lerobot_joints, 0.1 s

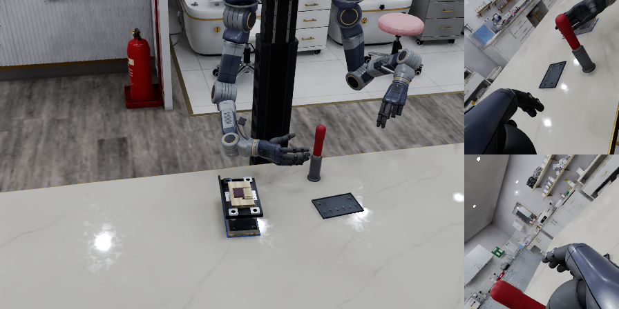R joints 43 18 -41 63 115 -68 -17, 516 -86 158, -11 99 9, 99 10 8, 96, tips 15 -12 123, 22 106 124, 4 106 126, -12 106 122, -28 102 103. L joints 80 22 -53 111 59 -92 -45, 422 270 162, 13 -11 -98, -75 64 -17, 88, tips 15 5 125, 23 -98 125, 6 -98 125, -10 -40 66, -21 -39 59. Torso joints 592. Base. Camera 1945 -623 1149, -80 17 -57, 19 98 2
{"right_j1.pos": 43.3, "right_j2.pos": 18.2, "right_j3.pos": -41.5, "right_j4.pos": 63.5, "right_j5.pos": 115.0, "right_j6.pos": -67.6, "right_j7.pos": -17.3, "right_grip.pos": 100, "right_thumb_x.pos": 15.3, "right_thumb_y.pos": -12.5, "right_thumb_z.pos": 122.9, "right_index_x.pos": 21.5, "right_index_y.pos": 105.5, "right_index_z.pos": 124.1, "right_middle_x.pos": 3.8, "right_middle_y.pos": 106.5, "right_middle_z.pos": 125.7, "right_ring_x.pos": -12.2, "right_ring_y.pos": 106.4, "right_ring_z.pos": 121.8, "right_little_x.pos": -27.7, "right_little_y.pos": 102.4, "right_little_z.pos": 103.3, "left_j1.pos": 79.6, "left_j2.pos": 21.9, "left_j3.pos": -53.0, "left_j4.pos": 110.8, "left_j5.pos": 58.7, "left_j6.pos": -91.9, "left_j7.pos": -45.3, "left_grip.pos": 91, "left_thumb_x.pos": 15.0, "left_thumb_y.pos": 4.6, "left_thumb_z.pos": 124.6, "left_index_x.pos": 23.5, "left_index_y.pos": -98.2, "left_index_z.pos": 125.4, "left_middle_x.pos": 6.2, "left_middle_y.pos": -98.2, "left_middle_z.pos": 125.3, "left_ring_x.pos": -9.9, "left_ring_y.pos": -40.3, "left_ring_z.pos": 65.9, "left_little_x.pos": -21.2, "left_little_y.pos": -39.5, "left_little_z.pos": 59.3, "t1.pos": 591.9, "forward.pos": 0.0, "left.pos": 0.0, "turn_left.pos": 0.0}

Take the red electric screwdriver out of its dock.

{"right_j1.pos": 43.3, "right_j2.pos": 17.8, "right_j3.pos": -41.6, "right_j4.pos": 64.2, "right_j5.pos": 114.5, "right_j6.pos": -67.1, "right_j7.pos": -17.3, "right_grip.pos": 100, "right_thumb_x.pos": 15.3, "right_thumb_y.pos": -11.9, "right_thumb_z.pos": 123.7, "right_index_x.pos": 21.4, "right_index_y.pos": 105.8, "right_index_z.pos": 124.8, "right_middle_x.pos": 3.7, "right_middle_y.pos": 106.7, "right_middle_z.pos": 125.7, "right_ring_x.pos": -12.1, "right_ring_y.pos": 105.9, "right_ring_z.pos": 121.5, "right_little_x.pos": -28.2, "right_little_y.pos": 104.7, "right_little_z.pos": 101.9, "left_j1.pos": 79.6, "left_j2.pos": 21.9, "left_j3.pos": -53.0, "left_j4.pos": 110.8, "left_j5.pos": 58.7, "left_j6.pos": -91.9, "left_j7.pos": -45.3, "left_grip.pos": 92, "left_thumb_x.pos": 15.1, "left_thumb_y.pos": 4.6, "left_thumb_z.pos": 124.5, "left_index_x.pos": 23.4, "left_index_y.pos": -99.2, "left_index_z.pos": 125.3, "left_middle_x.pos": 6.2, "left_middle_y.pos": -98.1, "left_middle_z.pos": 125.4, "left_ring_x.pos": -10.0, "left_ring_y.pos": -40.3, "left_ring_z.pos": 65.3, "left_little_x.pos": -20.6, "left_little_y.pos": -39.5, "left_little_z.pos": 59.5, "t1.pos": 591.9, "forward.pos": 0.1, "left.pos": -0.2, "turn_left.pos": 0.0}
